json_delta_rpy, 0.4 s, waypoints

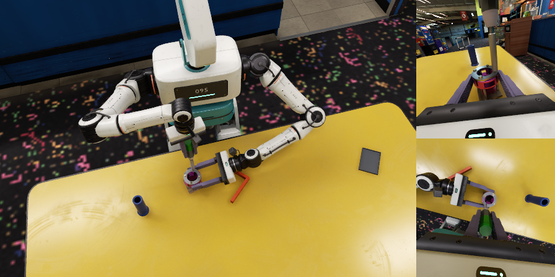R 341 -80 219, 1 1 -100, 22 -98 -1, 28. L 368 -88 55, 6 -97 -22, -100 -6 0, 72. Base. Camera 1045 -69 1379, -54 5 -84, 16 99 -5

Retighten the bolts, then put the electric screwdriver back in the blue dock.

{"right": {"position": {"x": 0.5, "y": -1.0, "z": -3.0}, "rotation": {"roll": -0.3, "pitch": 0.2, "yaw": 0.0}, "grip": 0.14}, "left": {"position": {"x": 0.6, "y": 0.5, "z": -1.0}, "rotation": {"roll": 0.2, "pitch": 0.0, "yaw": 0.1}, "grip": 0.51}, "base": {"forward": 0.0, "left": 0.1, "turn_left": 0.0}}
